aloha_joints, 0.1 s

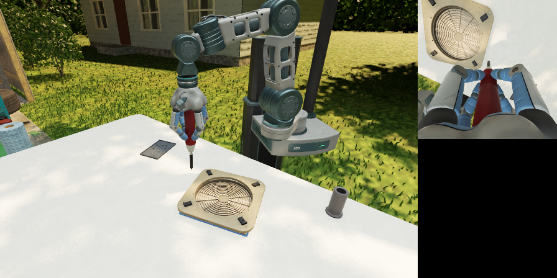R joints 46 35 4 108 2 69 70, 223 -442 198, -1 2 -100, -89 -46 0, 26, tips 0 -20 156, 24 0 156, 0 25 156, -22 0 157. Torso joints 522. Base. Camera 879 -498 523, -87 15 -47, 17 98 0
[0.800, 0.608, 0.063, 1.889, 0.030, 1.205, 1.227, 0.16, 0.000, -0.020, 0.156, 0.024, 0.000, 0.156, 0.000, 0.025, 0.156, -0.022, 0.000, 0.157, 0.522, 0.000, 0.000, 0.000]

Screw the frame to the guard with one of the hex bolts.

[0.754, 0.572, 0.035, 1.924, 0.036, 1.206, 1.149, 0.07, -0.001, 0.002, 0.144, -0.016, -0.003, 0.127, -0.004, -0.010, 0.134, 0.016, -0.003, 0.131, 0.522, 0.000, 0.000, 0.000]
